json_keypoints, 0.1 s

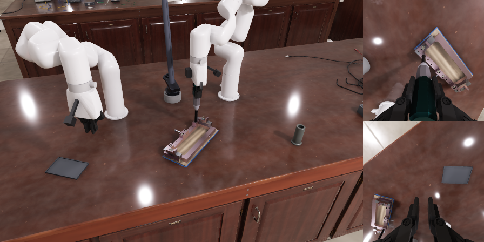R 530 -427 270, 0 0 -100, -50 -87 0, 16. L 305 42 208, 1 -1 -100, 100 -4 1, 30. Camera 1365 -339 839, -78 23 -58, 28 96 0
{"right": {"points": [529.4, -427.1, 389.9, 538.8, -411.4, 270.0, 520.9, -442.3, 269.9]}, "left": {"points": [303.8, 43.5, 327.9, 329.5, 41.3, 208.1, 279.9, 43.2, 207.7]}}

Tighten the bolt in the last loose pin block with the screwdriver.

{"left": {"points": [303.5, 44.3, 322.1, 313.4, 43.5, 202.1, 293.4, 44.3, 202.1]}}
